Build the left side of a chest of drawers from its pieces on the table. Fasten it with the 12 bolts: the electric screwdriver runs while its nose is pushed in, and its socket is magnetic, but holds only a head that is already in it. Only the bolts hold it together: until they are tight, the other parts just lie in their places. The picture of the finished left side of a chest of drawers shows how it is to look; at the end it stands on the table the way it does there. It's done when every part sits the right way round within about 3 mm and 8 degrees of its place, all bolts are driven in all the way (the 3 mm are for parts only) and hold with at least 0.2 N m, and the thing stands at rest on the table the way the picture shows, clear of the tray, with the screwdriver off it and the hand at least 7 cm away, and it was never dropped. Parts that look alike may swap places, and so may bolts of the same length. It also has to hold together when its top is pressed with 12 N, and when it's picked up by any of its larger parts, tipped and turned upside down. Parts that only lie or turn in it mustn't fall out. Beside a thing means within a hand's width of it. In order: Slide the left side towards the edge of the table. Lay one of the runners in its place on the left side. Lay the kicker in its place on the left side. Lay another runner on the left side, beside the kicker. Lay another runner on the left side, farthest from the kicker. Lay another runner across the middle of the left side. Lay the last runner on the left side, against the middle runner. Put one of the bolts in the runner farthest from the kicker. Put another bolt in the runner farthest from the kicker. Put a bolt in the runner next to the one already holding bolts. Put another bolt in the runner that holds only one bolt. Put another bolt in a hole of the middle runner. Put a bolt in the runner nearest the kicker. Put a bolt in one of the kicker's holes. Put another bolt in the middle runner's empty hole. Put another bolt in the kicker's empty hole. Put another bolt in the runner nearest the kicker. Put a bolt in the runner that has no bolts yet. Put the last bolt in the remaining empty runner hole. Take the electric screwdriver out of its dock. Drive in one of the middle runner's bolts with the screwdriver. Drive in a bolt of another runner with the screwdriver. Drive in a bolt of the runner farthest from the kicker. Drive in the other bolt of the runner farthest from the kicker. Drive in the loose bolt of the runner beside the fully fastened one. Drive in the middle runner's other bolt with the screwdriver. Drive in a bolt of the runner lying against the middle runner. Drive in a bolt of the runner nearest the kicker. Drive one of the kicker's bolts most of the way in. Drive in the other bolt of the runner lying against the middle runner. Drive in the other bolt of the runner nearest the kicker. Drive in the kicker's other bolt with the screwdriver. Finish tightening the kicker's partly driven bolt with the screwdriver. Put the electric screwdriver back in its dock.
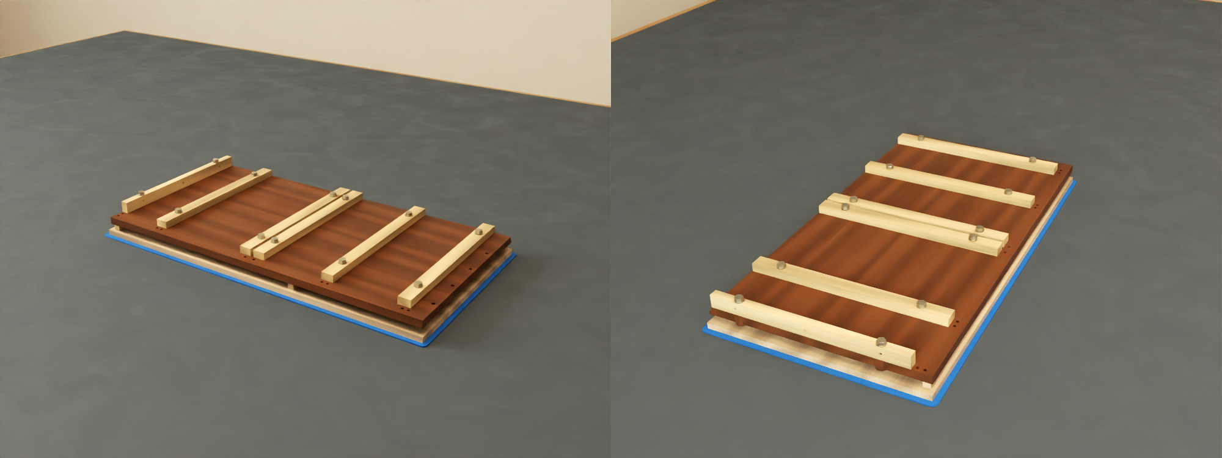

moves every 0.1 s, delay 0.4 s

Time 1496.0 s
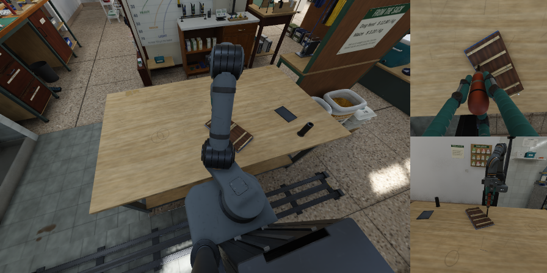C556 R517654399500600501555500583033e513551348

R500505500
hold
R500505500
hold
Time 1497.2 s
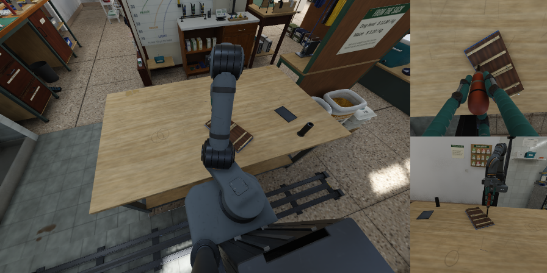C556 R517655399500600501555500583033e513551349

hold
hold
R500505500
hold
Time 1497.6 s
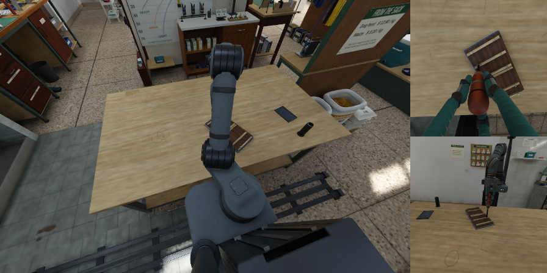C556 R517655399500600500555500583033e513551349

hold
hold
hold
hold
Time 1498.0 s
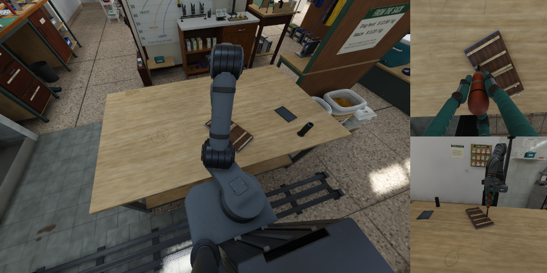C556 R517655399500600501555500583033e513551349

hold
hold
hold
hold
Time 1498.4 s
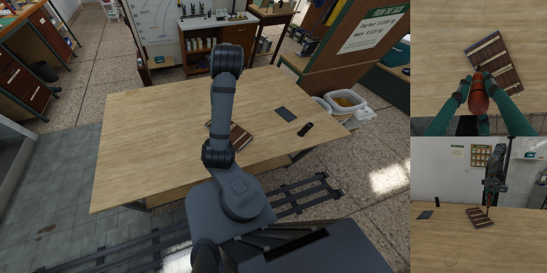C556 R517655399500600500555500583033e513551349

R500505500
hold
hold
R500504499
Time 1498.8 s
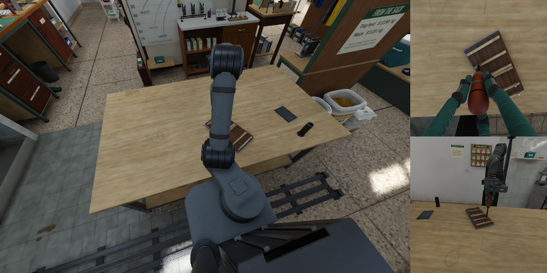C556 R517655399500600500555500583033e513551349

hold
hold
hold
R500505500
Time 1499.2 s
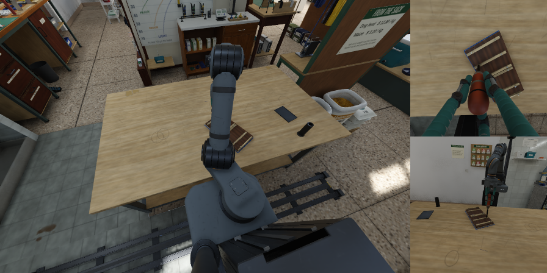C556 R517655399500600501555500584033e513551349

hold
hold
hold
hold
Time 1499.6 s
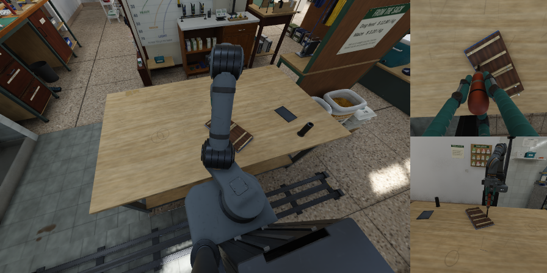C556 R517655399500600501555499583033e513551349

hold
hold
hold
hold
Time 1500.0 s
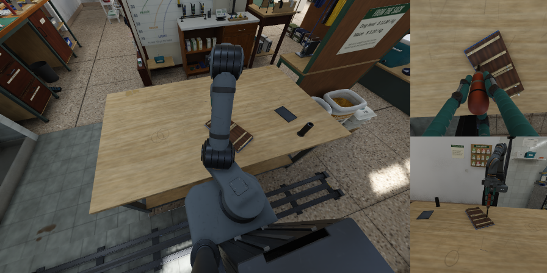C556 R517655399500600501555500583033e513551349

hold
hold
hold
hold
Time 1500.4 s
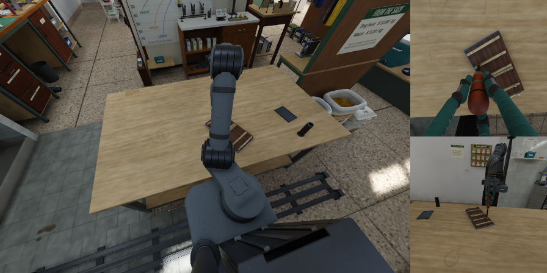C556 R517655399500600501555500583033e513551349

hold
hold
hold
hold
